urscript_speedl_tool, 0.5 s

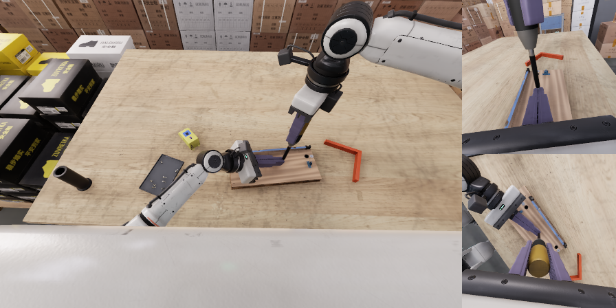R 178 399 307, 0 100 0, 64 0 77, 34. L 166 547 303, 87 43 24, 27 0 -96, 0. Base. Camera 595, 0 85 52, 100 0 0

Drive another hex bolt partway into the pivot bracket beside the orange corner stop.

speedl(in_tool([-0.001, 0.000, -0.026, 0.00, 0.00, 0.00]), a=5) # right
rq_move(207) # right
speedl(in_tool([-0.001, 0.000, 0.000, 0.00, 0.00, 0.00]), a=5) # left
rq_move(250) # left
set_base([0.000, 0.000, 0.000])
